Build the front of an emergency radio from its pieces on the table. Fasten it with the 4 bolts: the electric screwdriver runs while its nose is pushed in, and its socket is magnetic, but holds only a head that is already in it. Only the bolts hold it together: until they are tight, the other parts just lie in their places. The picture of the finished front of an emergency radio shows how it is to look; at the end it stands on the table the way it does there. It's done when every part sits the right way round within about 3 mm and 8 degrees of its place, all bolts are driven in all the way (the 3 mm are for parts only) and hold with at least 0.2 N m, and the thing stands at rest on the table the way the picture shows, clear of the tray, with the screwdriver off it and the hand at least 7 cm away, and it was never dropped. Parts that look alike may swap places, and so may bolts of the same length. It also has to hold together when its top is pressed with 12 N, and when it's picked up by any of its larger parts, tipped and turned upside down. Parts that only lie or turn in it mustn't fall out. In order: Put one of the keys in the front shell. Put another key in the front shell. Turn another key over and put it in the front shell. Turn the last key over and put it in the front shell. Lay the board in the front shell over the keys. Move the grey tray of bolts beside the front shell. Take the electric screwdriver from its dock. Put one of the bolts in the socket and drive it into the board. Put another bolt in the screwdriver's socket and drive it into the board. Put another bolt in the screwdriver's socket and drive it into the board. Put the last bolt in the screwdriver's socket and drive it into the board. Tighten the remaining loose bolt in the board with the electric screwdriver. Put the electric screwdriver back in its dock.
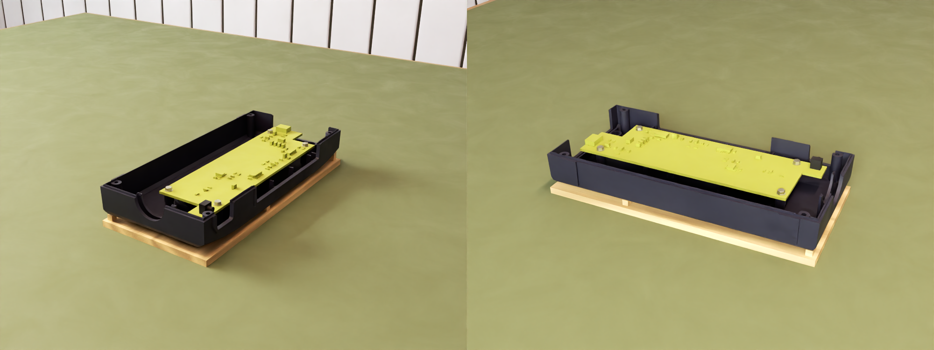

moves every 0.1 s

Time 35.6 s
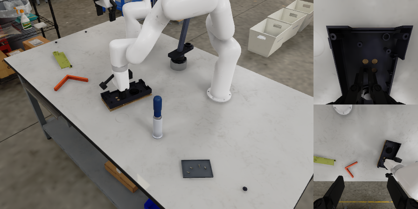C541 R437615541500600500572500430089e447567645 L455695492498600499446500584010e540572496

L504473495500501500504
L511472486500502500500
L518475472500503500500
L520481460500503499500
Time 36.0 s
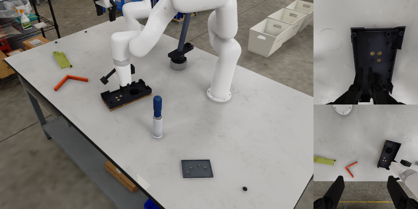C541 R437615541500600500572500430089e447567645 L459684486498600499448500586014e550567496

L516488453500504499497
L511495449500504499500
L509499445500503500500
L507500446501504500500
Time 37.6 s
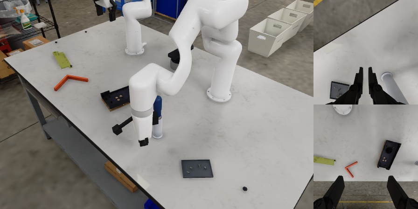C541 R437615541500600500572500430089e447567645 L488681403499600499470500595012e552572474

L546500477500504500500
L552500478500504500500
L553500481500504500500
L552500484500504500500
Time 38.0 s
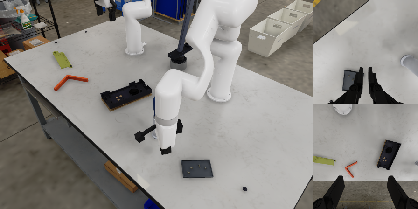C541 R437615541500600500572500430089e447567645 L506681395499600500475500597012e559570473

L551500486500504499500
L554500484500503499500
L552500483500504500500
L552500483500504500500
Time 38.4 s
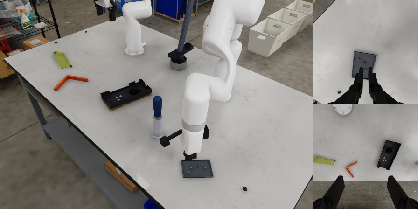C541 R437615541500600500572500430089e447567645 L530681388500600500482500598012e565568474

L552499483500504500500
L552500483500504500500
L552500483500504500500
L552501483500503499500
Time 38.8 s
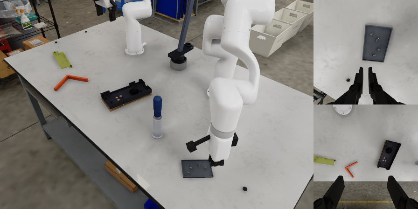C541 R437615541500600500572500430089e447567645 L552681381499600499488500599012e570568472

L552502482500503499500
L550505479500504500500
L546510476500504500500e503511479
L536517477500504500500
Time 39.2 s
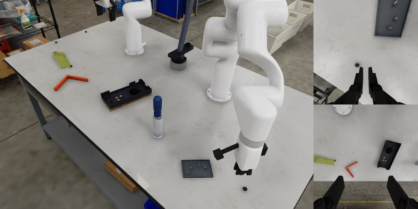C541 R437615541500600500572500430089e447567645 L573683373500600500493500600012e573571466

L523521481
L515521485500501500500
L505518493
L501513498
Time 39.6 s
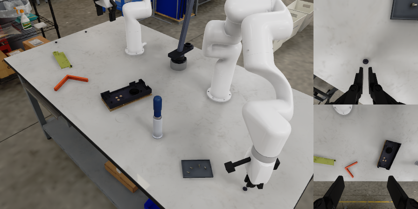C541 R437615541500600500572500430089e447567645 L580691367500600500495500600012e573576458

hold
L499501499
hold
hold
